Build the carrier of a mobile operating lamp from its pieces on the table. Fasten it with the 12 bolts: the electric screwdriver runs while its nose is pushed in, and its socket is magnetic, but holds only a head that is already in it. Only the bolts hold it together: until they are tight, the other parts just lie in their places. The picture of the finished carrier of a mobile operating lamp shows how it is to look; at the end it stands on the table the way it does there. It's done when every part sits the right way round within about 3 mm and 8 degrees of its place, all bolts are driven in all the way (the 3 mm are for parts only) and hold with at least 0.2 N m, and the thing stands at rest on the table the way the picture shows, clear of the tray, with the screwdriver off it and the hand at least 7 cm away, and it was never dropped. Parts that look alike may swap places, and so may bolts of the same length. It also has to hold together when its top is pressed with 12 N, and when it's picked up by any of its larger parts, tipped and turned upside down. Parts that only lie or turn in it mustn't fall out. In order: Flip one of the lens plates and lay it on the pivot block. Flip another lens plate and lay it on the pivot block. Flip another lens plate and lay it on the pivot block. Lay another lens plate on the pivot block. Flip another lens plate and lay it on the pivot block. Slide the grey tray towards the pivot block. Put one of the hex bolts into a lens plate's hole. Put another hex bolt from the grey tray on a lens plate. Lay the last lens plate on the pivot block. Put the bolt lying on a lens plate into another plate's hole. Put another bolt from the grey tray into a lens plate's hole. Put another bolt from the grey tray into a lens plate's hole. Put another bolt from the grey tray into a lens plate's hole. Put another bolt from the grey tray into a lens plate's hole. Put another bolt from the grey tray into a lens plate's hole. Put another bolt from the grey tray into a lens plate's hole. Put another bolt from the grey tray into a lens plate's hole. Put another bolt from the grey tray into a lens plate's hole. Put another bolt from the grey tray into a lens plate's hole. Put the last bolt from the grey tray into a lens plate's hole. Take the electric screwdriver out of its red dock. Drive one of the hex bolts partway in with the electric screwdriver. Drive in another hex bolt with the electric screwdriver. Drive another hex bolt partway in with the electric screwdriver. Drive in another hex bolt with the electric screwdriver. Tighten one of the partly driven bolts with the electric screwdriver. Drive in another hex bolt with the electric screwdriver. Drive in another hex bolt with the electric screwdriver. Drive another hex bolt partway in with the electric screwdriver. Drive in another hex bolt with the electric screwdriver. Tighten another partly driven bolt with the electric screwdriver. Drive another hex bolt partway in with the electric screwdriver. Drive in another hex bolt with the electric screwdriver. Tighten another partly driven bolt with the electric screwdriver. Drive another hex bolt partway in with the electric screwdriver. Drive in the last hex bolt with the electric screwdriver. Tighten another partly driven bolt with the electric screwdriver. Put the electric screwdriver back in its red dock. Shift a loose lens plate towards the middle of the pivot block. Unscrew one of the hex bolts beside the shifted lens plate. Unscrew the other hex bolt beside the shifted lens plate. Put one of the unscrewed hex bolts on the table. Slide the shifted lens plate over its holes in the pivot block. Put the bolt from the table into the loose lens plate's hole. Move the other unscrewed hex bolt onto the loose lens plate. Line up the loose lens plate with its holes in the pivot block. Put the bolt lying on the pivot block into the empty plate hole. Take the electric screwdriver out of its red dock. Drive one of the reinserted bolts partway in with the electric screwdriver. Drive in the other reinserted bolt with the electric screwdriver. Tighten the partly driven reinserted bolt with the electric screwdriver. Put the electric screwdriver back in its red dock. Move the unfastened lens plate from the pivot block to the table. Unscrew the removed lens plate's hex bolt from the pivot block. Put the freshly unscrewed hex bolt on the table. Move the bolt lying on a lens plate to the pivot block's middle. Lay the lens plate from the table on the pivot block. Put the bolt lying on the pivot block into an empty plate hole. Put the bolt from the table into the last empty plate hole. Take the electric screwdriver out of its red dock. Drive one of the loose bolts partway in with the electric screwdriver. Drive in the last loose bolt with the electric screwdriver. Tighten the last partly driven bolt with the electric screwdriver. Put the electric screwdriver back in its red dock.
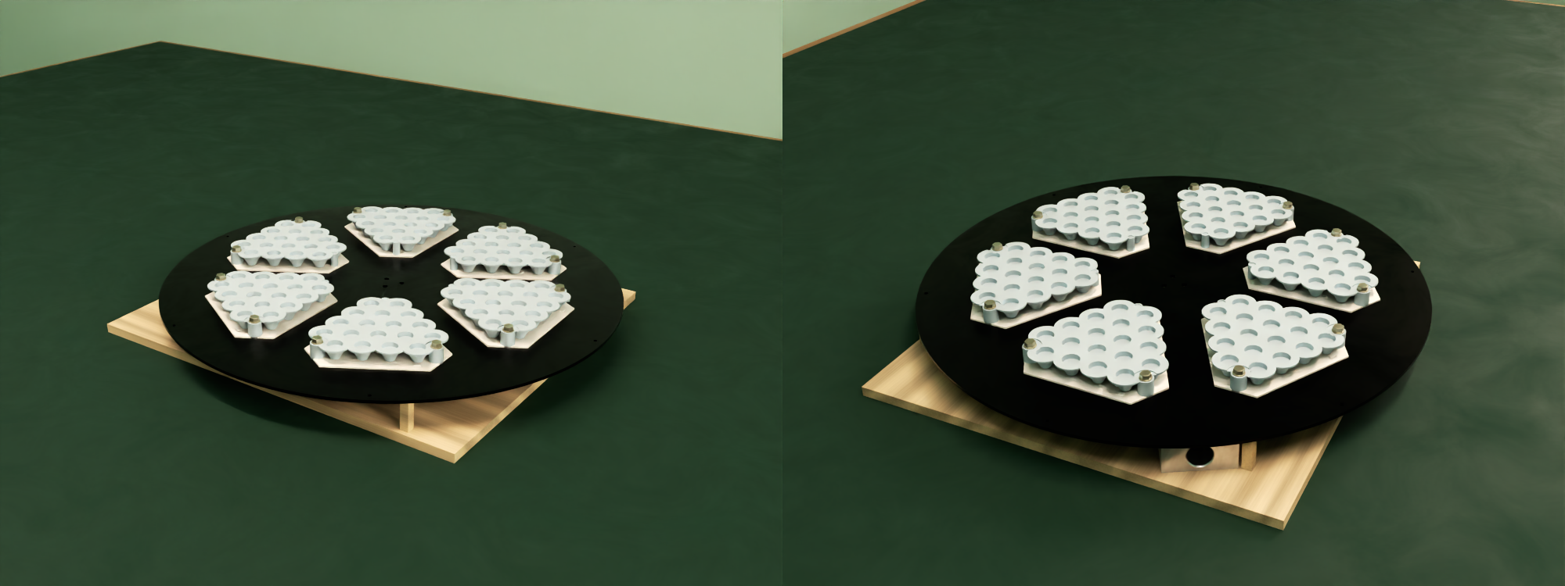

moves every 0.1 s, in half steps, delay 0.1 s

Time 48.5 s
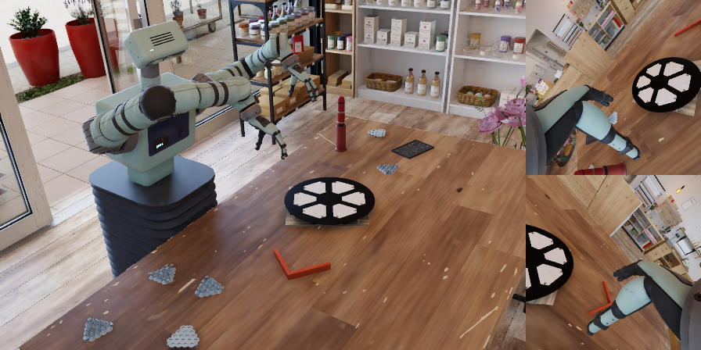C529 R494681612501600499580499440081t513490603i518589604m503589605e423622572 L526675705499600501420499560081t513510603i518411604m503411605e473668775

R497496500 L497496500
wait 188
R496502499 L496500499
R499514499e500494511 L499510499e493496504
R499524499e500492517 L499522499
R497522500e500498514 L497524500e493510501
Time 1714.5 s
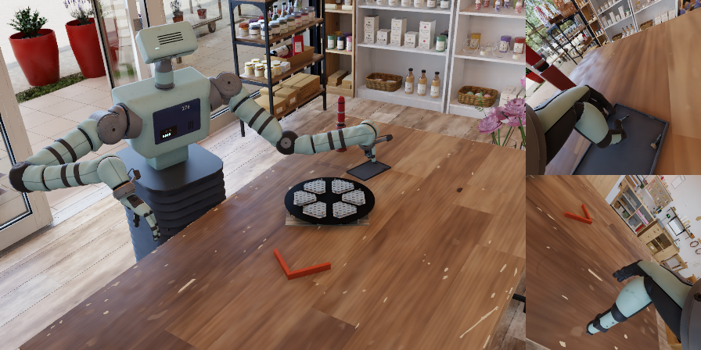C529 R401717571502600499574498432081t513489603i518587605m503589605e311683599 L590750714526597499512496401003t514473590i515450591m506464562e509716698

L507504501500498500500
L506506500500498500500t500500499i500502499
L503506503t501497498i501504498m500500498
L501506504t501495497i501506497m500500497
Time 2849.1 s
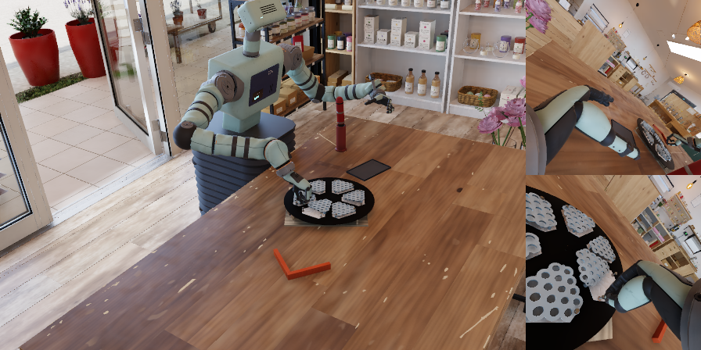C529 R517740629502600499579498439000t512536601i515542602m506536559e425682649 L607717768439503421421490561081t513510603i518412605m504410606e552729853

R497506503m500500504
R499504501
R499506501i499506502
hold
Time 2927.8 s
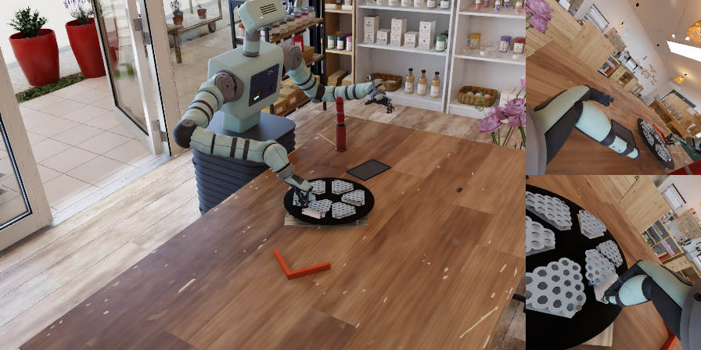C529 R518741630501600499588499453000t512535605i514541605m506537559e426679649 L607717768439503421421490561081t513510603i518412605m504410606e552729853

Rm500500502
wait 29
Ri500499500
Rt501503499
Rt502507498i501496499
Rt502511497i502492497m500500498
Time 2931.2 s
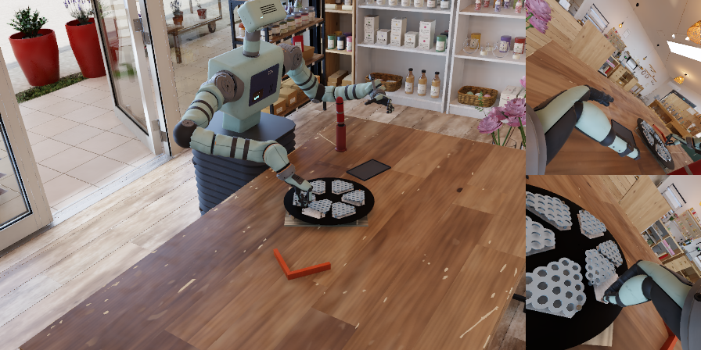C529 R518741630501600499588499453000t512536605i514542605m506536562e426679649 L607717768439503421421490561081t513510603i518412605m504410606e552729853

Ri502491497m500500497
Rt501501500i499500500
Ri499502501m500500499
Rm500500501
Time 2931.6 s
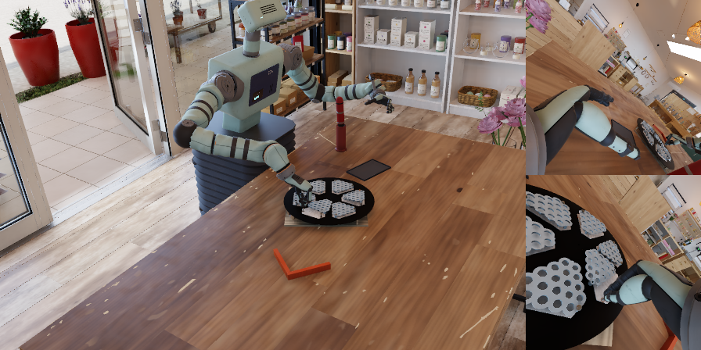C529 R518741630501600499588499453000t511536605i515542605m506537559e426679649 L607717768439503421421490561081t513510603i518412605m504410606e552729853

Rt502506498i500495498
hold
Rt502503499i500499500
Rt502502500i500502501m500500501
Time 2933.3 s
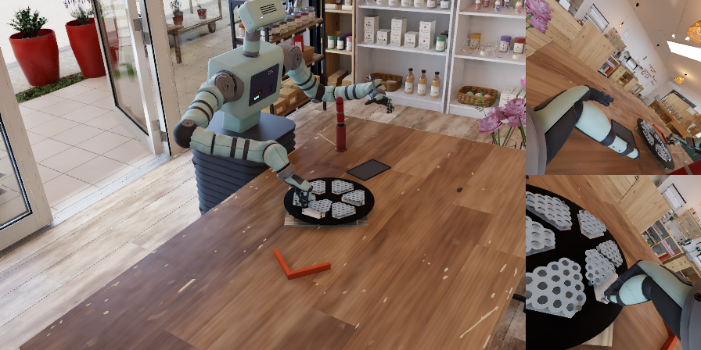C529 R518741630501600499588499453000t510536605i515542605m506537556e426679649 L607717768439503421421490561081t513510603i518412605m504410606e552729853

Rt503510496i501491496m499500500
Rt503511496i501490496m500500498
Rt504509497
Rt505512496i502490496m500500498
Rt505510496i502491496m500500498
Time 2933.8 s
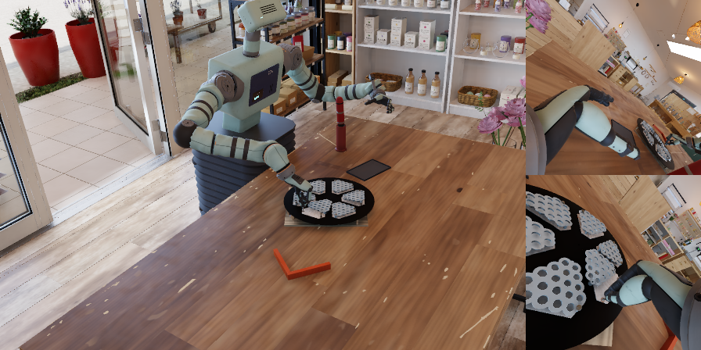C529 R518741630501600499588499453000t509538604i515540605m505537555e426679649 L607717768439503421421490561081t513510603i518412605m504410606e552729853

Rt504508497i501493497m500501498
Rt503499501i498502501m500500501
Rt504509497i500491496m500500501
Ri501491496m500500499
Rt505507498i500494498m500500499
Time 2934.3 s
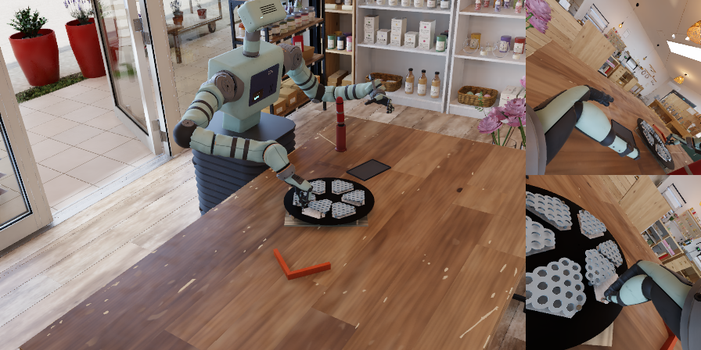C529 R518741630501600499588499453000t509540603i517538604m505537555e426679649 L607717768439503421421490561081t513510603i518412605m504410606e552729853

Rt503496501i497505501m500500501
Rt505504499i500497499
Ri501495498m500499503
Rt506510496i501491496m500500501
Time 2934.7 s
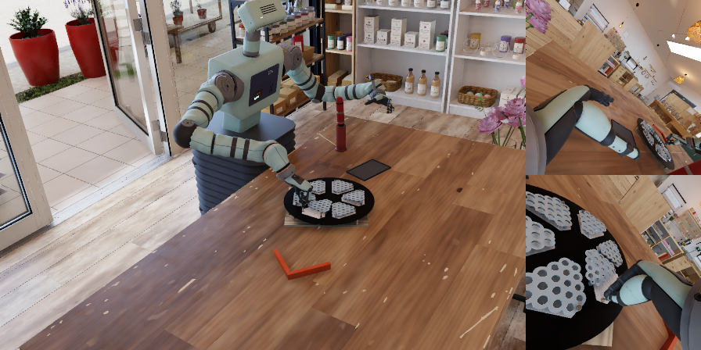C529 R518741630501600499588499453000t508540603i515538604m505537555e426679649 L607717768439503421421490561081t513510603i518412605m504410606e552729853

Rt505497501i499504501
Rm500500502
Rt504507497i498494497
Ri500491496m500500499
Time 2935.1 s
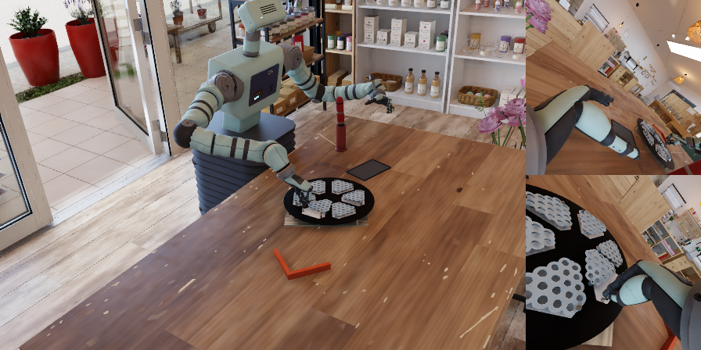C529 R518741630501600499588499453000t509540603i516539604m505537557e426679649 L607717768439503421421490561081t513510603i518412605m504410606e552729853

Rt506509497
hold
Rm500500498
Rt506509497i501492496m500500498e496540507
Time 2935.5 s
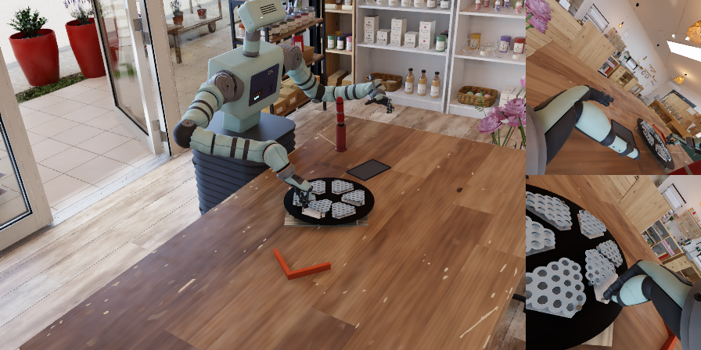C529 R518741630501600499588499453000t508541602i516537603m505537556e426679649 L607717768439503421421490561081t513510603i518412605m504410606e552729853

Rt508517492i503484491
Rt508518491i503483490
Rt508518491m500499500
R499498501t507518491i503486491m500499500
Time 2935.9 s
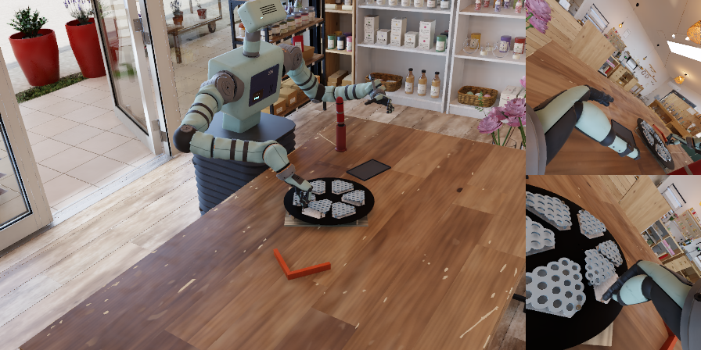C529 R518741630501600499588499453000t508545601i516531601m505538555e425684650 L607717768439503421421490561081t513510603i518412605m504410606e552729854

Rt507518490i503486491
Rt508519489i503486490
Rt505491504i498512505m500499502
Ri498512505m500499504
Rt508521488i504483488m500499504
Rt509524486i505479485m500500501
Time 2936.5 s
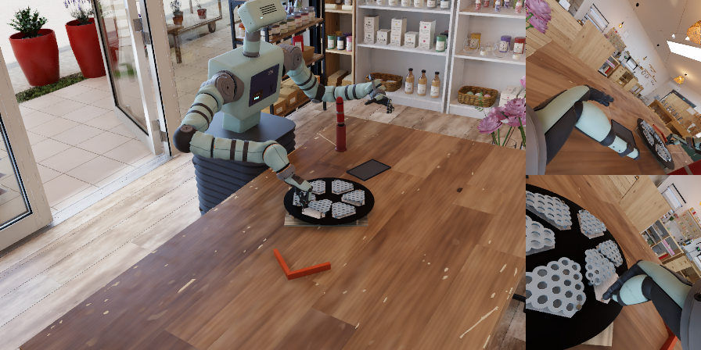C529 R517741630501600499588499453000t508544601i516533602m505537556e425684650 L607717768439503421421490561081t513510603i518412605m504410606e552729854

Rt509524485i505479485m500500499
Rt505490504i498513506m500500501
Rt505489505m500499503
Rm500498505
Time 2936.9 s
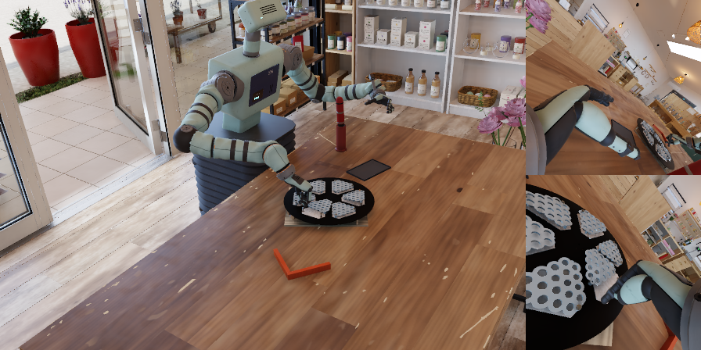C529 R517741630501600499588499453000t507545600i517528599m505538556e425684650 L607717768439503421421490561081t513510603i518412605m504410606e552729854

Ri498510504
Rm500500503
Rm500500502
Rm500500502
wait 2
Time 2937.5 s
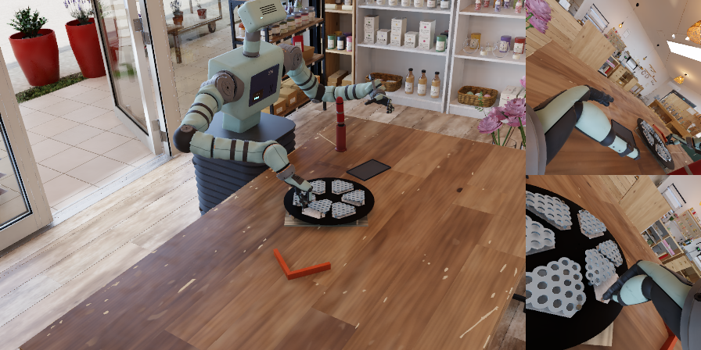C529 R517741630501600499588499453000t507543602i516534602m505537561e425684650 L607717768439503421421490561081t513510603i518412605m504410606e552729854

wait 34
R499496501
R499492501
R500490503t506493503i499509503
R500490503500502500500t506486504i498517505
R499490501500504500500t504474503i497525504
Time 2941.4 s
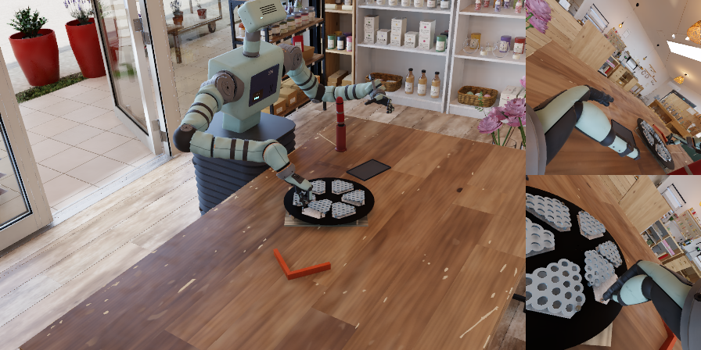C529 R518739630501600499588499452000t507541603i515536603m505537561e425684650 L607717768439503421421490561081t513510603i518412605m504410606e552729854

R497492500499508499500t504471502i497531503m500500501
R496494499499508499500t504478500i498525500
R496494499500508500500i499514498
R497494500500508500500
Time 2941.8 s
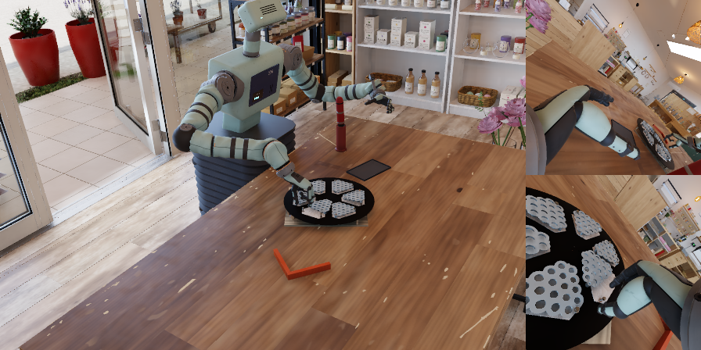C529 R517739629501600499585498447026t512513605i512567606m505537562e425683650 L607717768439503421421490561081t513510603i518412605m504410606e552729854

R497494500500510500500
R497494500500510500500i500501500
R497494500500508500500
R497496500500508500500
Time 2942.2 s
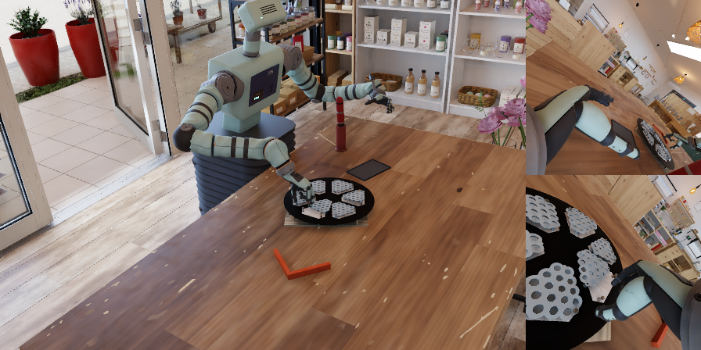C529 R517738629501600499581498441029t513511605i512568605m505537562e425683650 L607717768439503421421490561081t513510603i518412605m504410606e552729854

hold
R497496500500502500500
hold
hold
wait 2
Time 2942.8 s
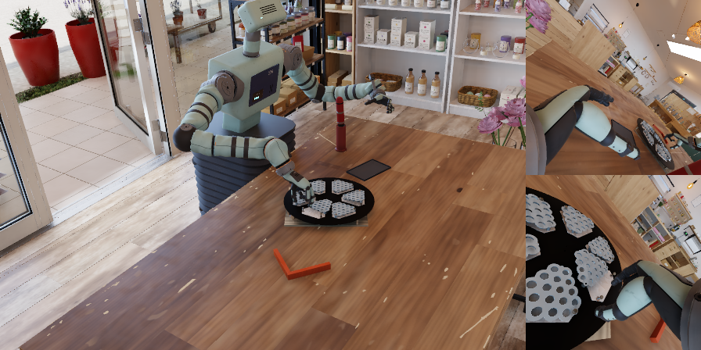C529 R517738629501600499579498439029t513511605i512569605m505537562e425683650 L607717768439503421421490561081t513510603i518412605m504410606e552729854

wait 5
Rt500503500i500497500
Rt500508500i500492500
R499498501t500512500i500488500
Rt500511500i500488500
Rt500505500i500494500
Rt501509498i502491498m500500499
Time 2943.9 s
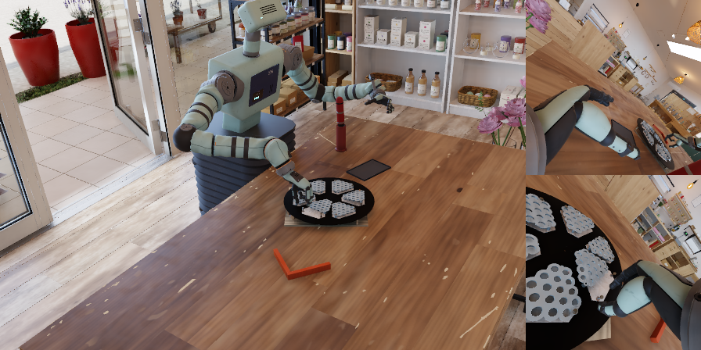C529 R517738629501600499579498439012t513522605i512557605m505537562e425683650 L607717768439503421421490561081t513510603i518412605m504410606e552729854

Rt502522492i504479492m500500497
Rt504533485i506469484
Rt504530483i505472483m500500497
Rt504524487i504478487m500500497
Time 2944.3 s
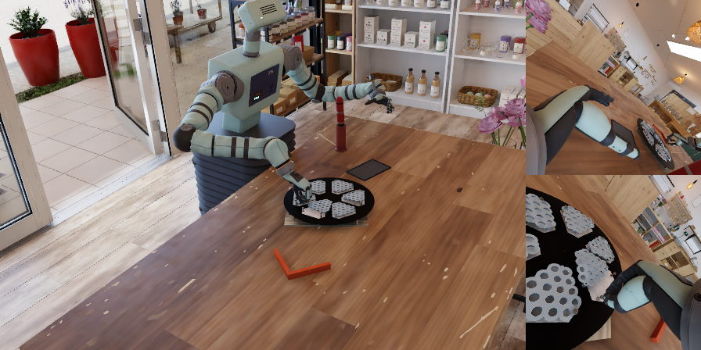C529 R517738629501600499579498439000t513536601i515542601m505537560e425683650 L607717768439503421421490561081t513510603i518412605m504410606e552729854

Rt505521489i504481489
Rt506518491i503484491m500500497
Rt504489504i498513505m500500502
R497498503
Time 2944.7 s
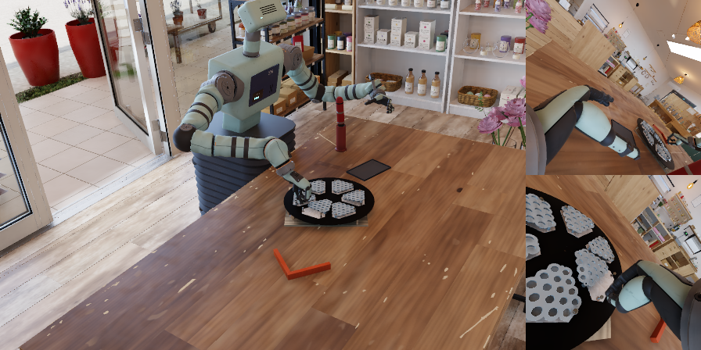C529 R517738629501600499580498439000t509537601i515540601m505537556e425683650 L607717768439503421421490561081t513510603i518412605m504410606e552729854

R497500503i498511504m500500503
R499500501m500500502
R499500501m500500502
Rm500500502
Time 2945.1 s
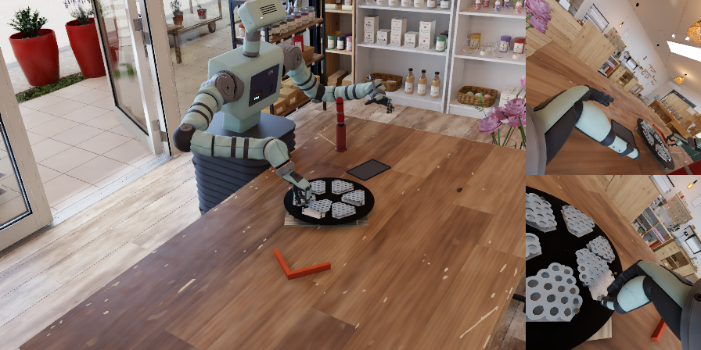C529 R517739629501600499579498439005t513527604i513552606m505537560e425684650 L607717768439503421421490561081t513510603i518412605m504410606e552729854

R499498501m500500502
R500498500
R500500500
R499500501
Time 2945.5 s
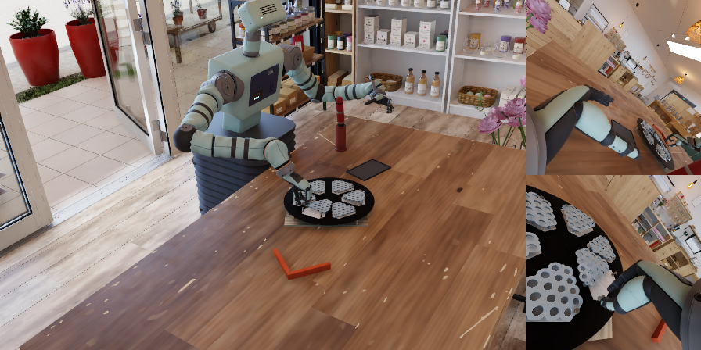C529 R517739629501600499579498439005t513526604i513552606m505537562e425684650 L607717768439503421421490561081t513510603i518412605m504410606e552729854

hold
R499498501
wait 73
R499498501
R499500501
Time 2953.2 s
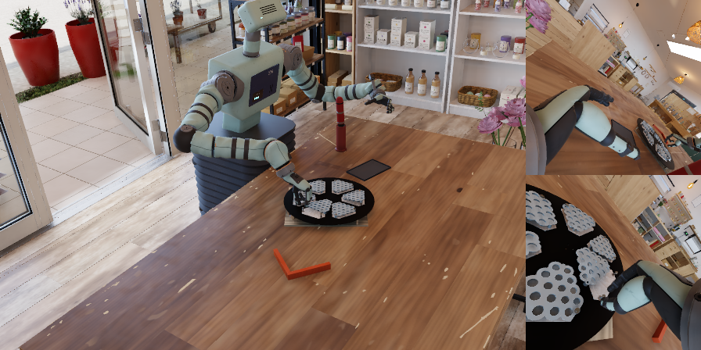C529 R517740629501600499580498439005t513526604i513552606m505537562e425684650 L607717768439503421421490561081t513510603i518412605m504410606e552729854

R499502501
R499504501
R499504501
R499504501
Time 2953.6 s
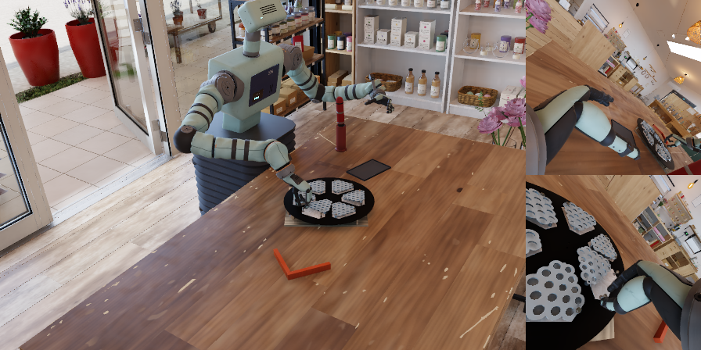C529 R517741629501600499580498439005t513526604i513552606m505537562e425685650 L607717768439503421421490561081t513510603i518412605m504410606e552729854

R499504501
R499504501
R499502501
hold
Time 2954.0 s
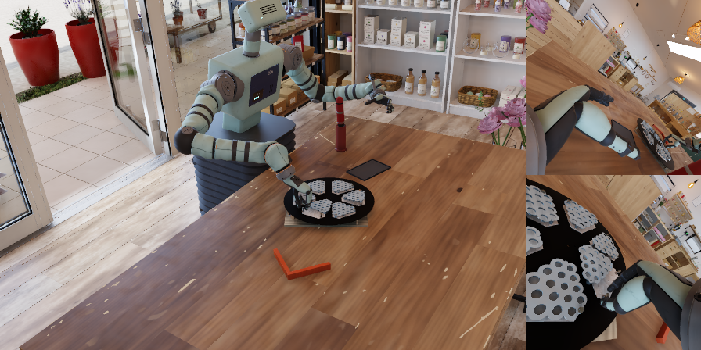C529 R517742629501600499580498439005t513526604i513552606m505537562e425686650 L607717768439503421421490561081t513510603i518412605m504410606e552729854

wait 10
Ri500498500
Rt500504500i501494500
hold
Rt500504500i501494500
Rt500504500i500499499
